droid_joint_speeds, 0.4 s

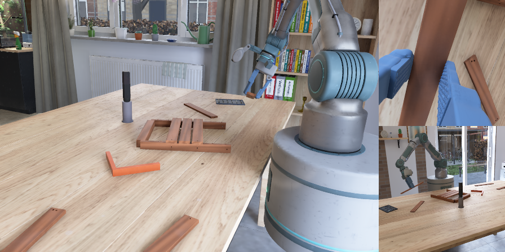R joints 65 39 94 30 61 -4, 360 -455 122, 34 33 -88, 92 10 39, 34. Torso joints 117. Base. Camera 63 860 405, 37 -87 -32, -91 -40 3

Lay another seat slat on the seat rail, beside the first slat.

[0.01, 0.06, 0.05, 0.61, 0.80, -0.03, 1.00, 0.000, 0.000, 0.000, 0.000]
